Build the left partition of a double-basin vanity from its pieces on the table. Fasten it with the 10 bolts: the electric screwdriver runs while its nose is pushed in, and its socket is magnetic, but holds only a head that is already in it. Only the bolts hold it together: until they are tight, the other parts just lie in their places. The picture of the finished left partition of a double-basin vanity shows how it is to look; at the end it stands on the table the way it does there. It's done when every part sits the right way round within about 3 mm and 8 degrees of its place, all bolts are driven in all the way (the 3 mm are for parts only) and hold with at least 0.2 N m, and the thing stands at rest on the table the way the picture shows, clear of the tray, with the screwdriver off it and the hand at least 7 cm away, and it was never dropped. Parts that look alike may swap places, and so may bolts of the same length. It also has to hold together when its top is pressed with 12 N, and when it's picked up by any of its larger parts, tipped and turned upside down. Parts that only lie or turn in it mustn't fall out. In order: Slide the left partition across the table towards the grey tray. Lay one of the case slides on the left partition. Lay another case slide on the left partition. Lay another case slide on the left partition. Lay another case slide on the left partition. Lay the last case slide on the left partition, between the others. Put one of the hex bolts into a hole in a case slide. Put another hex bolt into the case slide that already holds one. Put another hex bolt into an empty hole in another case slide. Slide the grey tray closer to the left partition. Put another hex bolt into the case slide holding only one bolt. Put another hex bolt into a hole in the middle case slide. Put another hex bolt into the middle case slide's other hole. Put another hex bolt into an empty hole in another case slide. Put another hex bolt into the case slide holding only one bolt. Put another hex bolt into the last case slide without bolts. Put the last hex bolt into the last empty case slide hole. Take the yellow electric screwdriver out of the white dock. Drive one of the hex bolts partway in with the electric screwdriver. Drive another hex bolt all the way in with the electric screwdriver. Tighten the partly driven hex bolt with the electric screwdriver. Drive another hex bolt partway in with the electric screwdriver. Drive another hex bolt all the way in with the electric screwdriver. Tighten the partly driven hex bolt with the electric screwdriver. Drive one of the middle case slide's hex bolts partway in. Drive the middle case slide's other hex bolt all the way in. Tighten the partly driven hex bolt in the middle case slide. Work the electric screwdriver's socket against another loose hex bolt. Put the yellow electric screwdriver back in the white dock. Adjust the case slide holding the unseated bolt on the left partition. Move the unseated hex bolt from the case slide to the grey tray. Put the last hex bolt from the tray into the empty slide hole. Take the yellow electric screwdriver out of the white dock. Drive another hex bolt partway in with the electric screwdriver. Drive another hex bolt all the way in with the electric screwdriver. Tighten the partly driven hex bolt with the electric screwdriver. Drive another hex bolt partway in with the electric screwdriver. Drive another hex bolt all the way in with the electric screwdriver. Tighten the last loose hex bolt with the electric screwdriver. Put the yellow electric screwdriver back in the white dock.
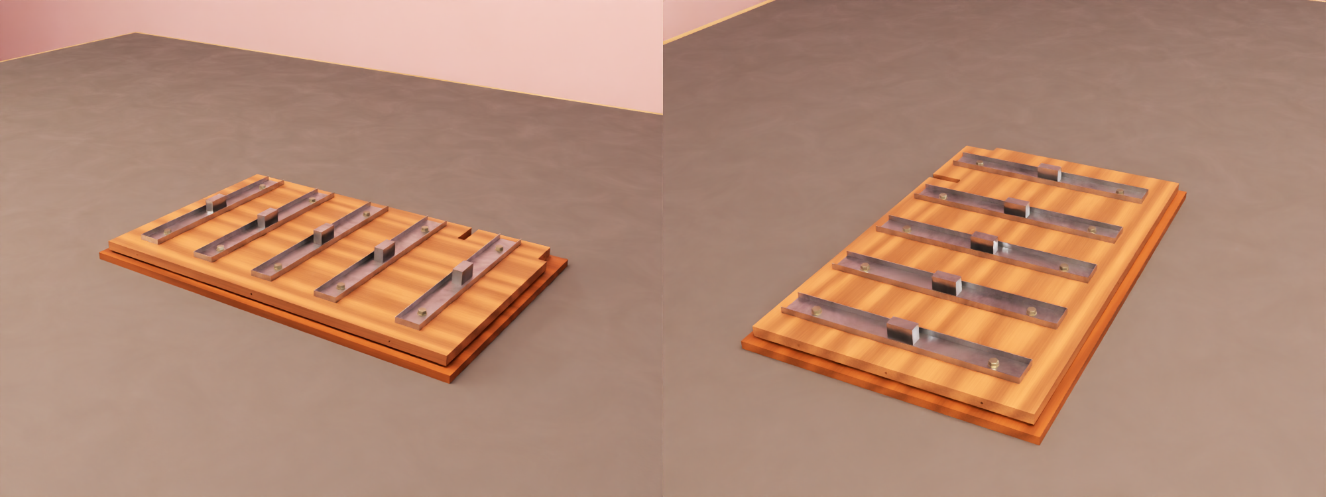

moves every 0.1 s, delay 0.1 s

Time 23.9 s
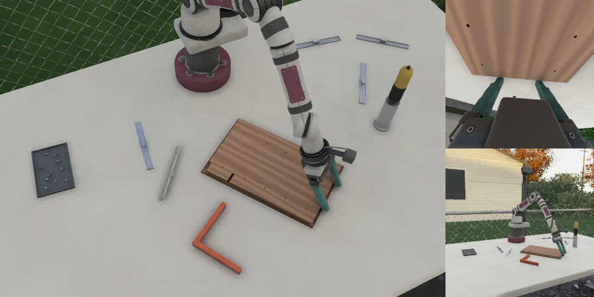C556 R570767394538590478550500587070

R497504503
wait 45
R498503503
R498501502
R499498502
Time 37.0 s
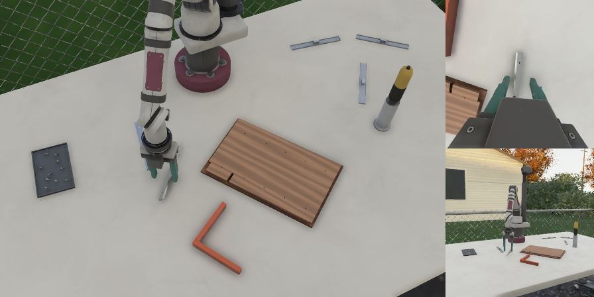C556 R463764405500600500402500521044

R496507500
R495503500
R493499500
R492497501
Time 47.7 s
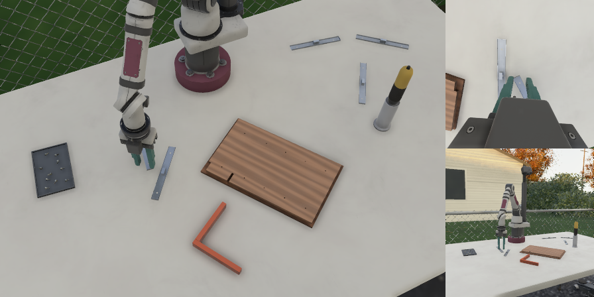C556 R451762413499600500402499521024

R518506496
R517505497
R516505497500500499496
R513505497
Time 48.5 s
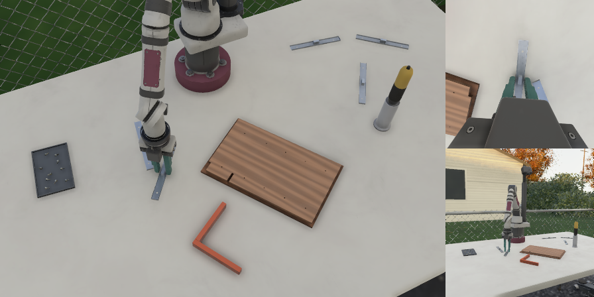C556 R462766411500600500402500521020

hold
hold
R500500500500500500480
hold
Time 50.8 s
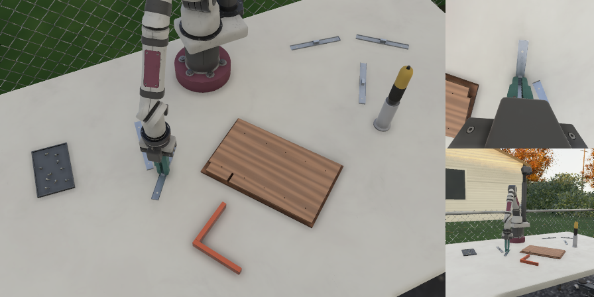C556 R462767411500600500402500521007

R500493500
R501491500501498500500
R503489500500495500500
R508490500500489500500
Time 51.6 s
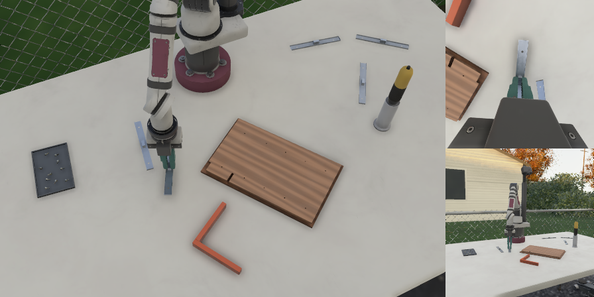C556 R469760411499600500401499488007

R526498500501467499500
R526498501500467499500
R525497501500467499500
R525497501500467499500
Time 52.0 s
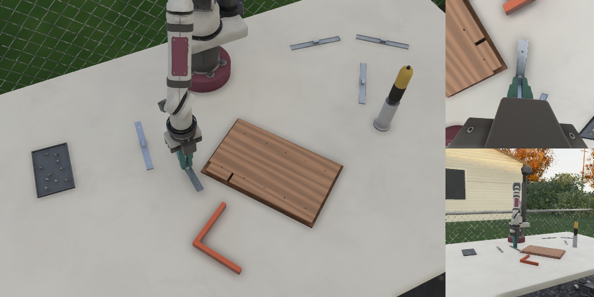C556 R481758411500600500419500442007

R525497501500467500500
R525498502500467500500
R526498503500467499500
R526497504500467499500
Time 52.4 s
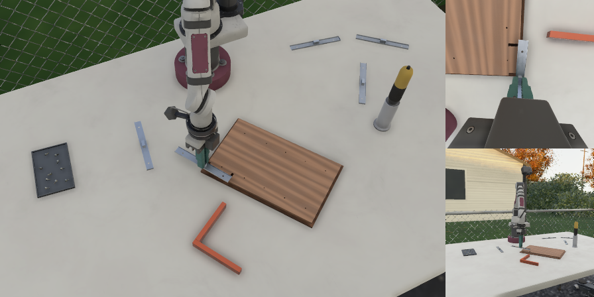C556 R492757413499600500457500410007

R525497504500467499500
R525498504500467499500
R525498505500467499500
R525498505500467499500
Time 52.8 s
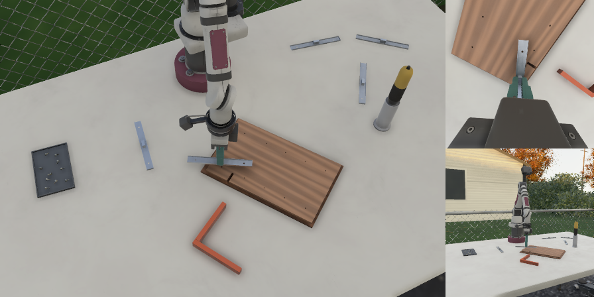C556 R503756415499600500506500400007

R525497505500467499500
R524498505500467499500
R523499506500467500500
R523502506501468500500
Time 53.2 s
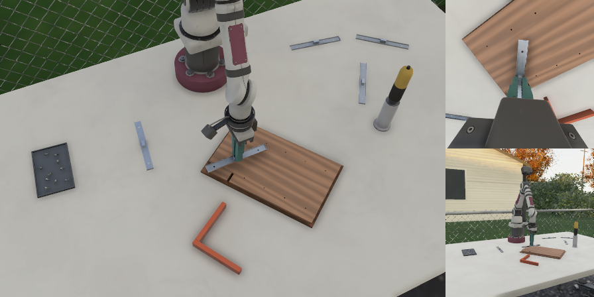C556 R513755417500600500553500415007

R522504505501470499500
R519507504500475499500
R513509503500481499500
R508509502500488499500
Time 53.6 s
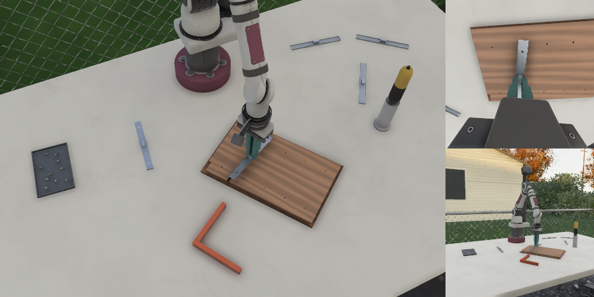C556 R521757420499600500581501441007

R503508501
R501507501
R500504500500500500500
R500502500
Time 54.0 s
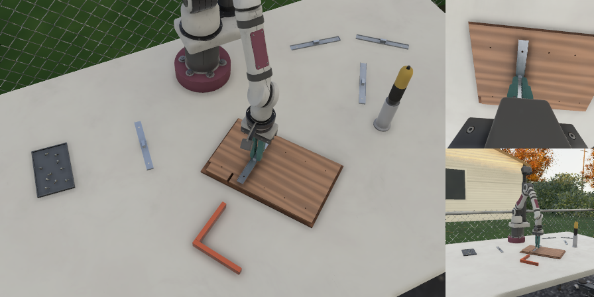C556 R523761420500600500587500450007

hold
hold
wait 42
R500501501
R500502501
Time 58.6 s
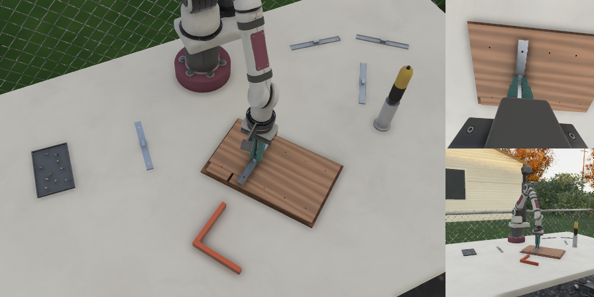C556 R523761420500600500587500450007

R500503500
R501503500
R501502500
R500502500
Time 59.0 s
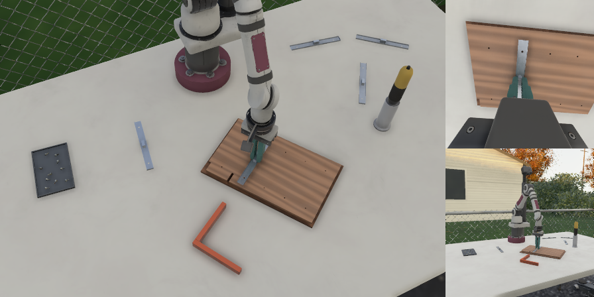C556 R523763421500600500587500450007

hold
hold
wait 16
R500500500500500500514
R500500500500500500512
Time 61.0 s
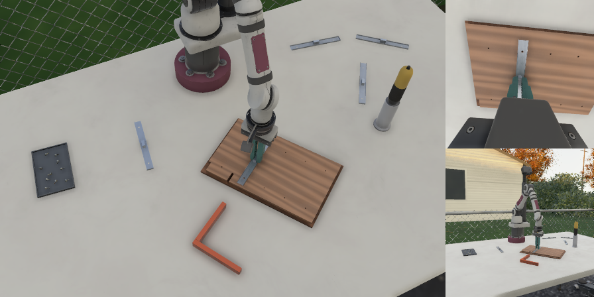C556 R523763421500600500587500450007

hold
hold
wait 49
R500499500
R500497500
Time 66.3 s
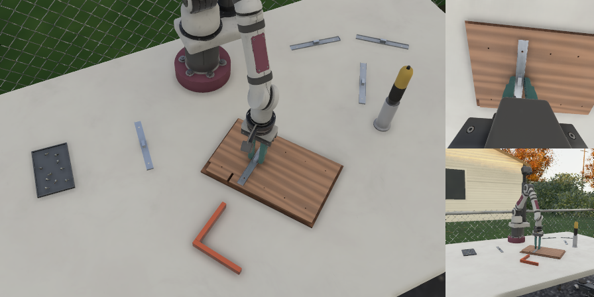C556 R523763421500600500587500450019

R501495500
R501493501500500500511
R504491504
R509491508500502500500
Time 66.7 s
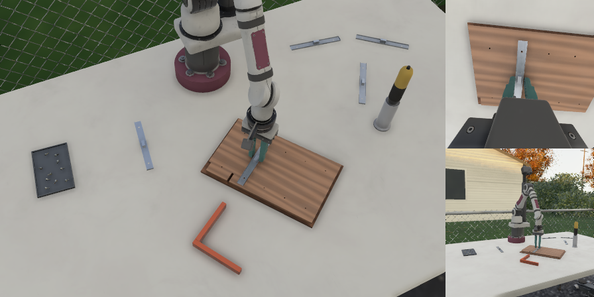C556 R524760421500600500587500450030

R517494516500505500500
R525497525500507500500
R530498531500508499500
R532499536501509499500
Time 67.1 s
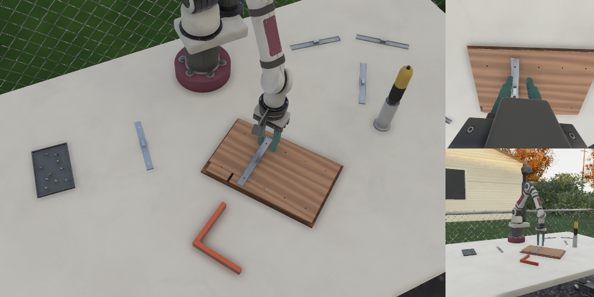C556 R532758429500600499583500444030

R533500539501510499500
R534500540501511500500
R532501542501510500500
R531503543501510499500
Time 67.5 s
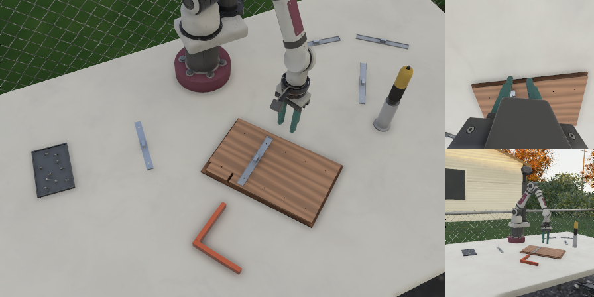C556 R546758446499600499573500432030

R530503545501510498500
R528502547502510499500
R526501548502510499500
R525501547501509499500
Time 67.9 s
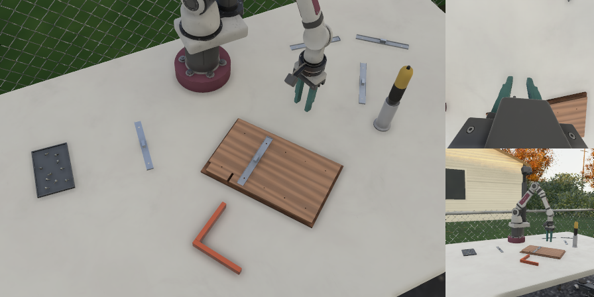C556 R559759465499600499563499422030

R524501548501509499500
R523500548502510499500
R520499548502510499500
R519500549502510499500
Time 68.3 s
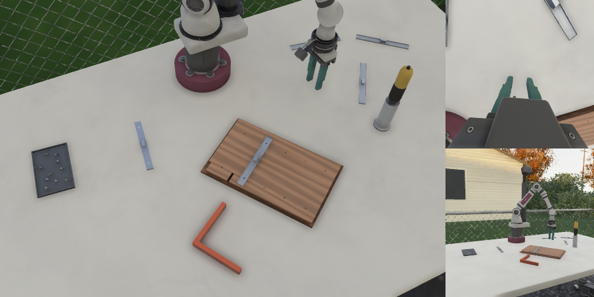C556 R569759488500600498549498413030

R518501550502510500500
R517501550502510500500
R514501548501509499500
R512500546501509499500
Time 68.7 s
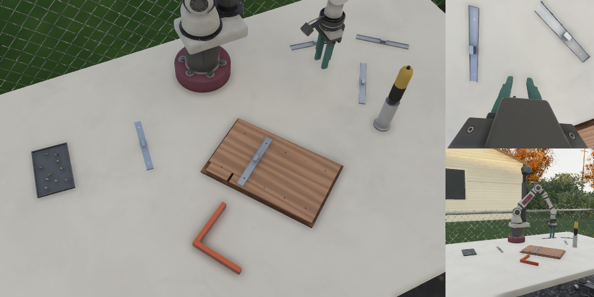C556 R576759506500600498538499407030

R509501539502508500500
R506502529502505500500
R503503517502503499500
R502504507
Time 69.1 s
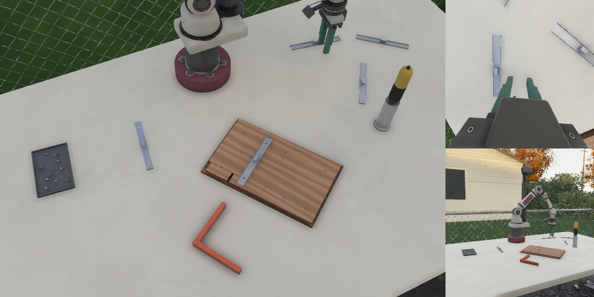C556 R579760522500600499528499404030

R501503501
R501501499500500500500
hold
hold
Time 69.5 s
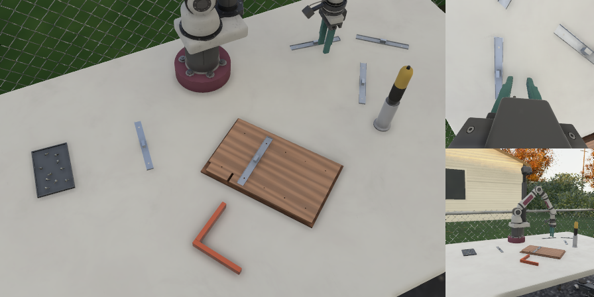C556 R579760522500600499528499404030

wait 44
R500500500500500500503
R499502505
R498505512500500500495
R496506516
R495506517501501500489
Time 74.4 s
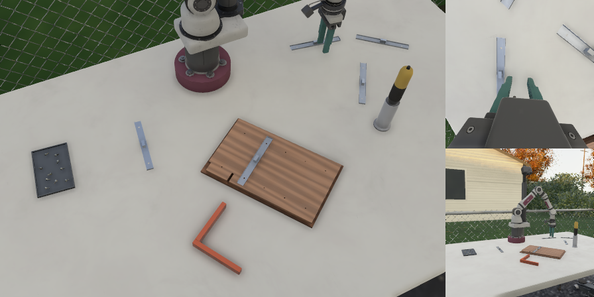C556 R579762525500600499528499404033

R496506518
R496506518
R496505516
R497505512
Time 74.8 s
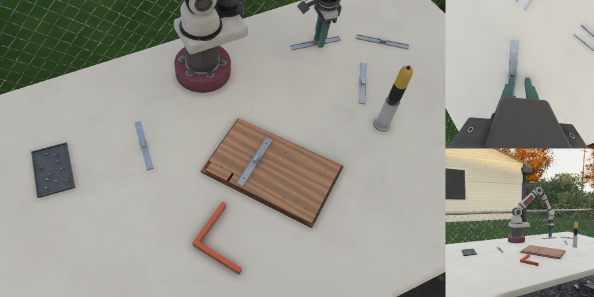C556 R577764532500600500527499404022

R499504507
R499504503500500500503
R500503501
R500503500
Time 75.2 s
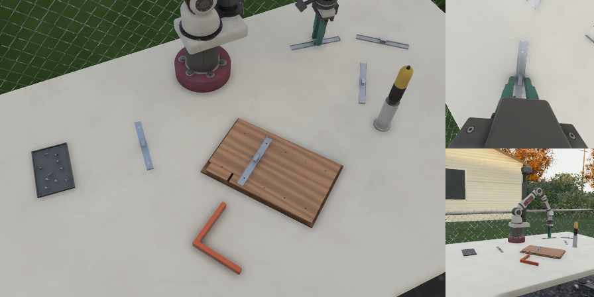C556 R576766535500600499527499404022

R500502500501500500495
R500501500501500500475
hold
hold
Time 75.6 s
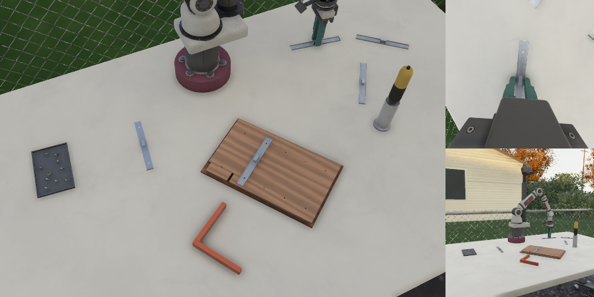C556 R576767535500600500527500404008

hold
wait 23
R500499500
R500498500
R500495500
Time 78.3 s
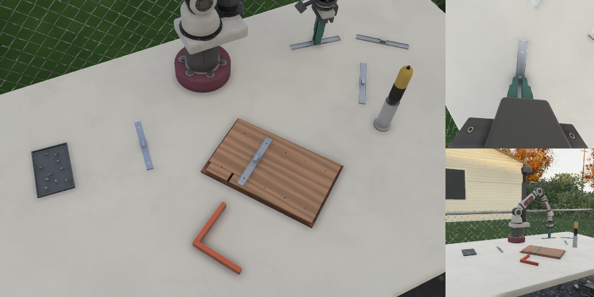C556 R576767535500600500527500404007

R500492500
R499491496
R496490491499499501500
R492490483499497501500
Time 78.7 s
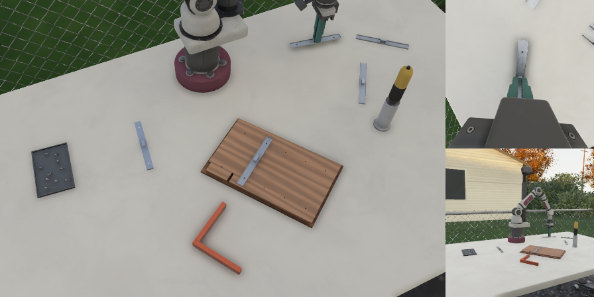C556 R576763534500600500527500404007

R489491473500495500500
R484491465500494500500
R479491459499493500500
R476491456499493501500
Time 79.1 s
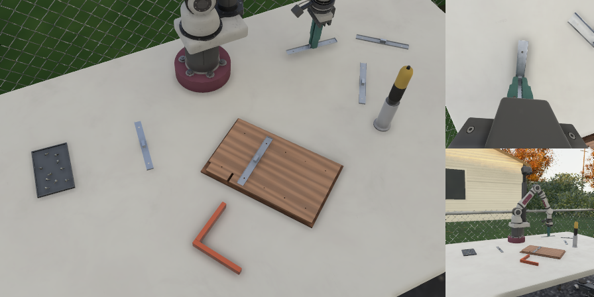C556 R570759522501600501535501406007

R475492456498492501500
R474492456498491501500
R472492456498491501500
R471494456499491501500
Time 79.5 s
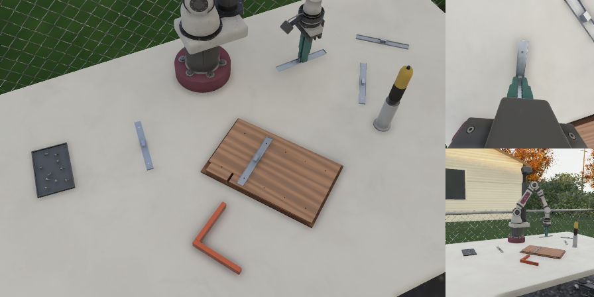C556 R558755500501600501548500412007

R471497457499491501500
R470498457498491501500
R468498457498490501500
R467498457498490501500
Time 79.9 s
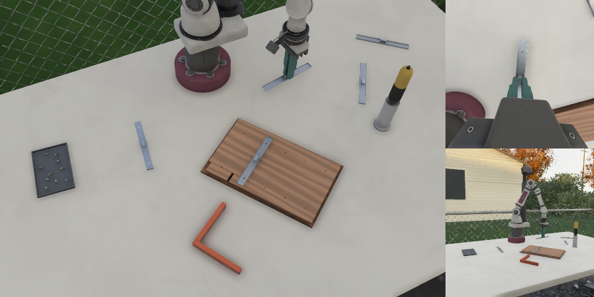C556 R547754484501600501558501418007

R468499457498490501500
R469500457498489501500
R469501458498489501500
R469501457498490501500
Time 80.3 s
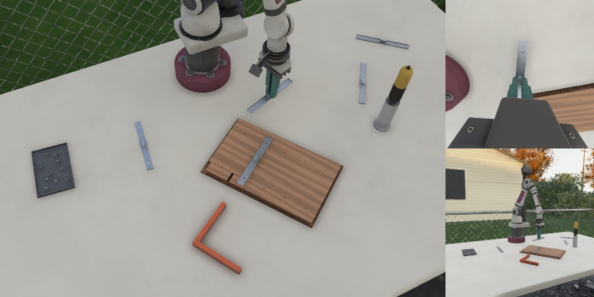C556 R533754466502600502570500429007

R469502455498490502500
R469503455498490502500
R470505457498491501500
R472506458498491501500
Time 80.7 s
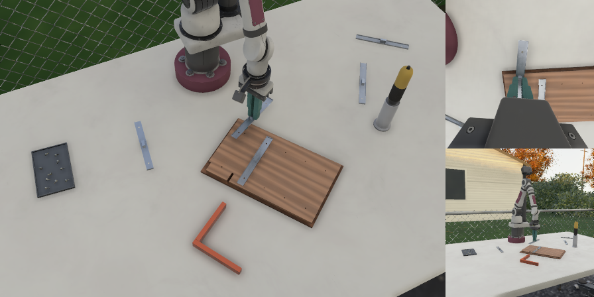C556 R521755448501600501580500440007

R474507459498491502500
R478508466498493502500
R483509475499495501500
R490509484
